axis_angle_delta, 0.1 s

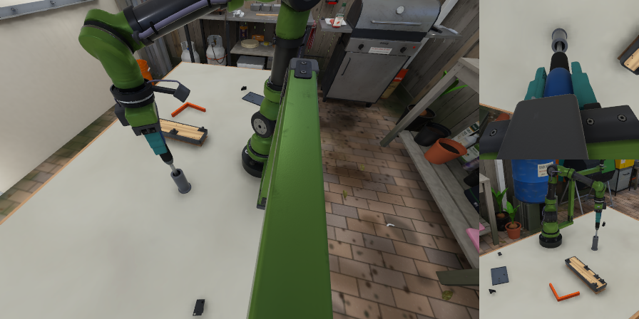R 265 193 242, 4 3 -100, 59 -81 0, 35. Camera -3 427 540, 14 -60 -78, -97 -23 0

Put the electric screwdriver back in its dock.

position: 0.0 0.0 -3.1; rotation: 0.99 0.07 -0.16 0.1; gripper: 0.0
